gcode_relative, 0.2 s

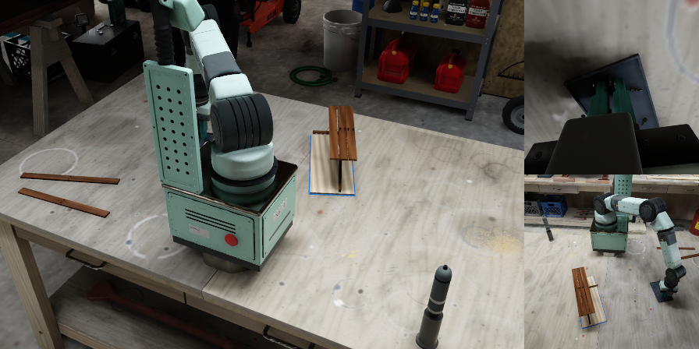R 418 364 15, -3 0 -100, 7 -100 0, 10. Camera -927 -554 1003, 72 37 -58, 45 -89 -1

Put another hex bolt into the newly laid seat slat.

G91 G1 X0.0 Y0.0 Z0.0 A0.0 B0.0 C0.0 S0.2
